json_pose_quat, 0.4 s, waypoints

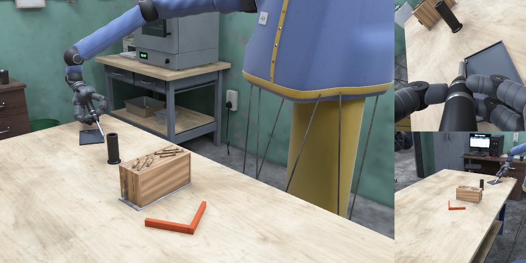R 706 -437 66, -16 87 -46, 79 -17 -59, 16, tips 0 -24 159, 15 16 158, -15 13 160. Base. Camera 939 1100 593, -39 -85 -37, -91 41 0
{"arm": {"position": [0.706, -0.437, 0.066], "rotation": [0.491, -0.748, -0.415, -0.168], "gripper": 0.016, "thumb": [0.000, -0.024, 0.159], "index": [0.015, 0.016, 0.158], "middle": [-0.015, 0.013, 0.160]}, "base": [0.000, 0.000, 0.000]}

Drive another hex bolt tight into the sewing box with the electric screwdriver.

{"arm": {"position": [0.711, -0.439, 0.064], "rotation": [0.490, -0.746, -0.417, -0.171], "gripper": 0.000, "thumb": [0.000, -0.012, 0.154], "index": [0.015, 0.006, 0.153], "middle": [-0.015, 0.003, 0.154]}}
